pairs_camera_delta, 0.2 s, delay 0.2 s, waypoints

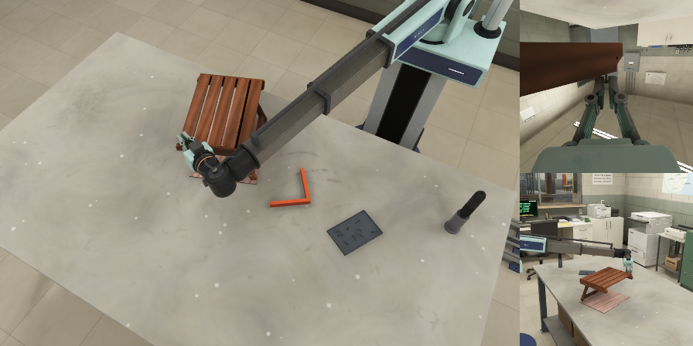R -229 -103 1224, -55 -54 64, -82 47 -31, 6. Base. Camera 1177, 0 -55 -83

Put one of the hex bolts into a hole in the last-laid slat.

position x=+0 y=+2 z=+3 rotation rx=+0.0 ry=+0.3 rz=-0.4 grip=-6 | base forward=+0 left=+0 turn_left=+0.0
